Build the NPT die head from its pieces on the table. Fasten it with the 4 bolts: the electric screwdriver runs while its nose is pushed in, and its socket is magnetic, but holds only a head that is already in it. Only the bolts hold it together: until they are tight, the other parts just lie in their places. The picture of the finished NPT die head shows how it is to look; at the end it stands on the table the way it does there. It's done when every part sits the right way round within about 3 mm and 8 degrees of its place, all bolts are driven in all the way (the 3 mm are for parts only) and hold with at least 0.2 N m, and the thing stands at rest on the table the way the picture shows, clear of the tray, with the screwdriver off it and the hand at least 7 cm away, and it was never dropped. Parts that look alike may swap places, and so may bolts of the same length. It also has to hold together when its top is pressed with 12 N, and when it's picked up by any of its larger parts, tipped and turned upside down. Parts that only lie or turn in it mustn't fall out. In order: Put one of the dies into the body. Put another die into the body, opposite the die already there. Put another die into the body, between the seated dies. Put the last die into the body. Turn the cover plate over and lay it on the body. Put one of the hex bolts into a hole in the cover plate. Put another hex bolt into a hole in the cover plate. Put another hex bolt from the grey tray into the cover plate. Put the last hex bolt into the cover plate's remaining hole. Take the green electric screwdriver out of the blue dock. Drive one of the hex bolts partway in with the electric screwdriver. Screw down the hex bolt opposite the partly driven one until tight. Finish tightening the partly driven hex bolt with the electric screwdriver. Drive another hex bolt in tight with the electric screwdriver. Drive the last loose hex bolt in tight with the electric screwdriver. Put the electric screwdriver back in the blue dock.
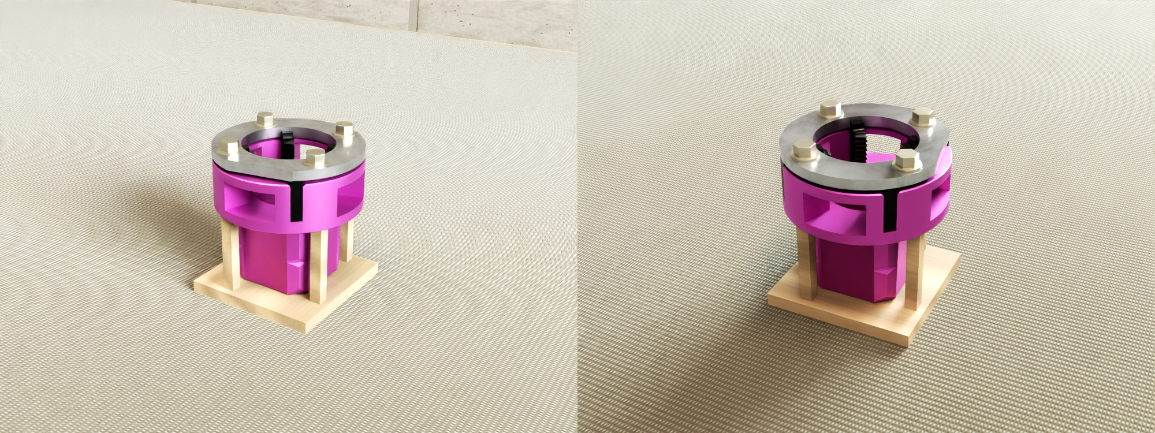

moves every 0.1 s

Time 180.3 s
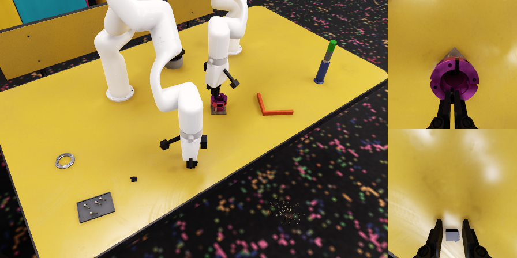C546 R496721424500600500499500600031e452600499 L520704503500600500434500425010e540589592

hold
hold
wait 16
L500500500500500500490
hold
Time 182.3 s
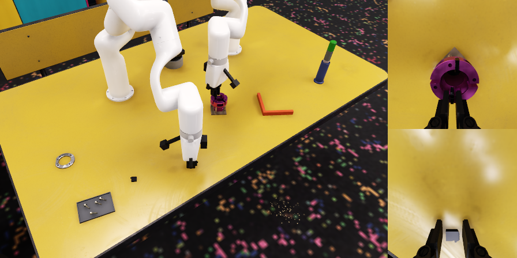C546 R496721424500600500499500600031e452600499 L520704503500600500434500425010e540589592

hold
hold
hold
hold
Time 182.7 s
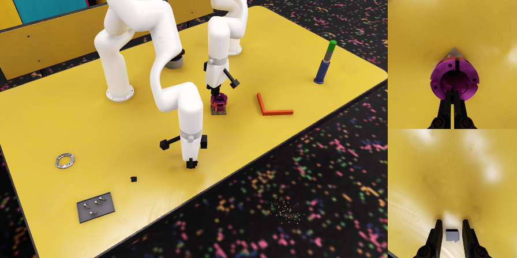C546 R496721424500600500499500600031e452600499 L520704503500600500434500425004e540589592

hold
hold
hold
hold
hold
hold
hold
hold
L501500500
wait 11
L500500500500500500514
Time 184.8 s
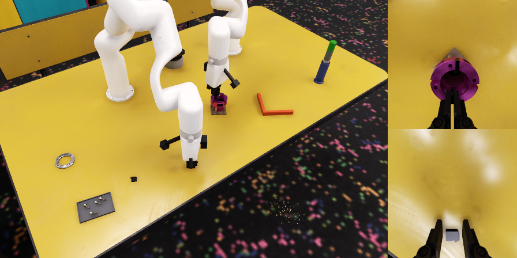C546 R496721424500600500499500600031e452600499 L520704503500600500434499425004e540589592

L500500500500500500504
hold
hold
hold
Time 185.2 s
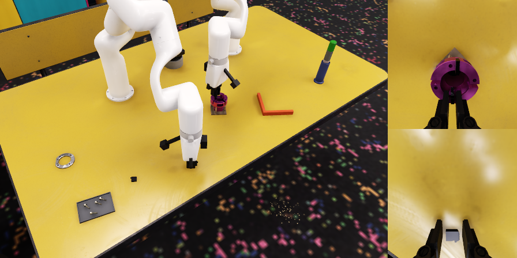C546 R496721424500600500499500600031e452600499 L520704503500600500434499425010e540589592

hold
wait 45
R500500500500500500469
hold
hold
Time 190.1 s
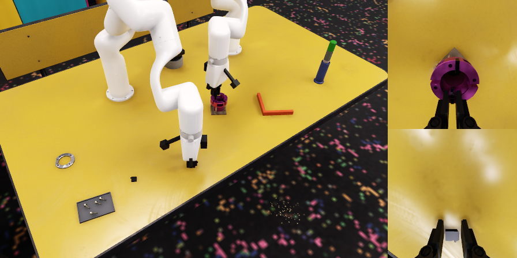C546 R496721424500600500499500600027e452600499 L520704503500600500434499425010e540589592

hold
hold
hold
hold
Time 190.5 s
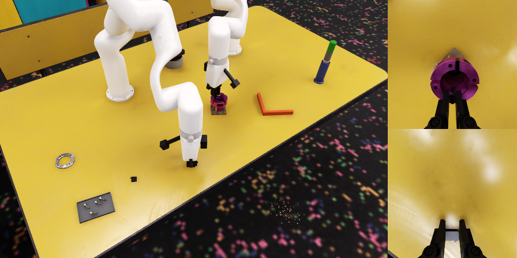C546 R496721424500600500499500600020e452600499 L520704503500600500434499425010e540589592

R500498500 L500498500
R500495500 L500494500500500500506
R500486500 L500487499
R500478501 L500480498499500501500
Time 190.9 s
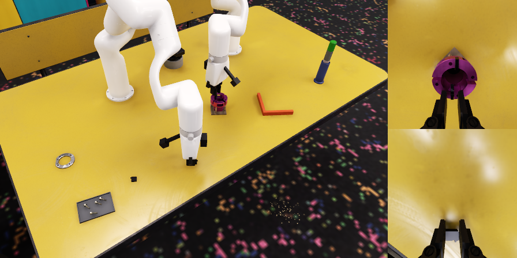C546 R496717424500600500500500600020e451599500 L520701503499600499434499425016e540588594

R501473505501499498500 L498478496496502506500
R502475512503497497500 L495479492492504512500
R503479521505493494500 L492479487486507519500
R505483531507490490500 L489476482480509524500
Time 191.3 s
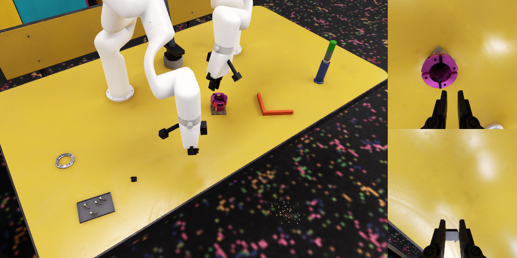C546 R496708430506600504493496600020e445594503 L518692499480597486431476432016e542586600

R505484541508488487500 L489472479477509527500
R506482546508487484500 L490473480476508527500
R507482549508486483500 L493477483478506522500
R506481551508486481500 L494484487483504516500
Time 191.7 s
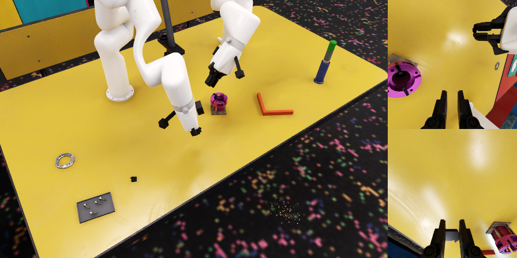C546 R499701449526595518472489596020e432587509 L514681492447576463440436453016e544585605

R507480551508486481500 L496490493490502509500
R506481549507486481500 L497496497496501504500
R507482551506486480500
R506482550505488480500
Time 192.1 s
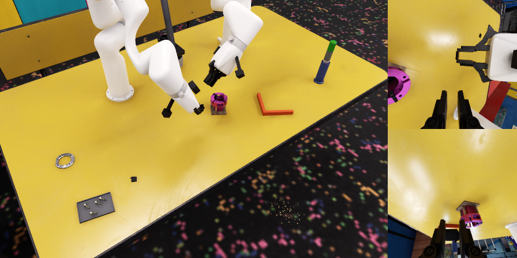C546 R501693470546583533452492587020e419584516 L513680490443571459443430458016e545585604

R506484544504490482500
R505486536503491484500
R503491524502494489500
R501494514501497493500
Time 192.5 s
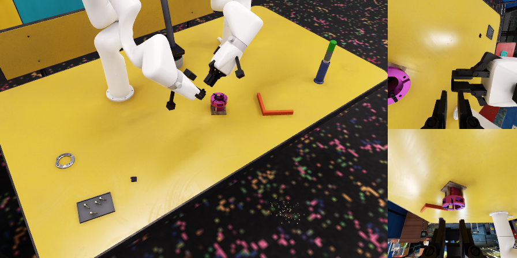C546 R503688483557572541442499582020e411583521 L513680490443571459443430458016e545585604

R501497506501499497500
hold
hold
hold
hold
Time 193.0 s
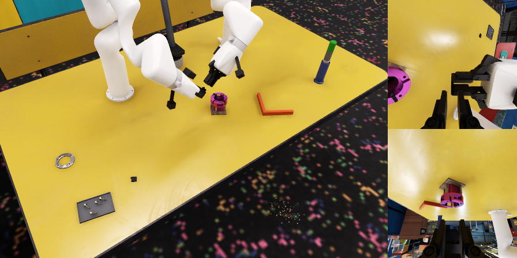C546 R503688484558571541442500581020e410583521 L513680490443571459443430458016e545585604

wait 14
L500501500
L498503499499500500500
L496506497
L493507496
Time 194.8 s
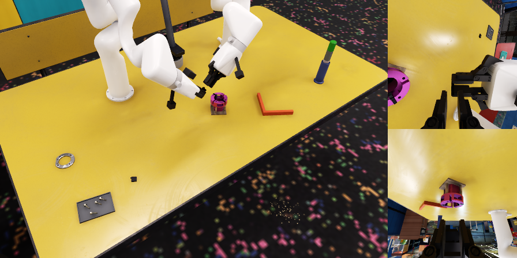C546 R503688484557571541442500581020e410583521 L512681490443571459443429458016e544585603

L493507495
L494506496
L497505498
L499503499500500499484
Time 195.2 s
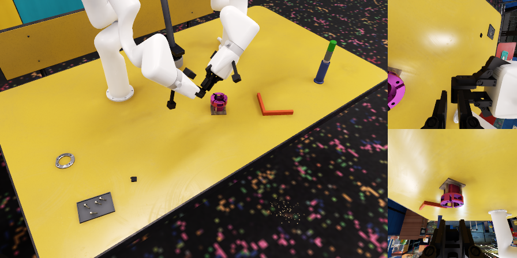C546 R503688484557571541442500581020e410583521 L510684489443571459443429458016e544586600

L499500499
hold
hold
hold
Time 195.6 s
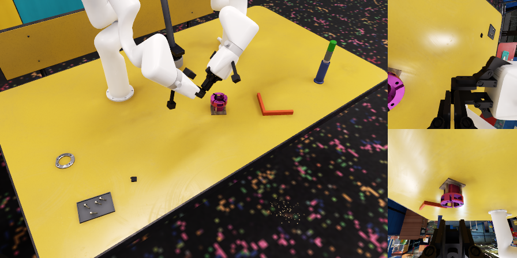C546 R503688484558571541442500581020e410583521 L509684488443571459442430458005e544586600

hold
hold
hold
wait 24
R500500500500500500515
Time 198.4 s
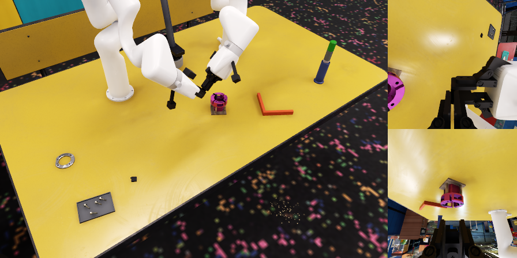C546 R503688484558571541442500581020e410583521 L509684488443571459442430458004e544586600

R500500500500500500511
hold
hold
hold
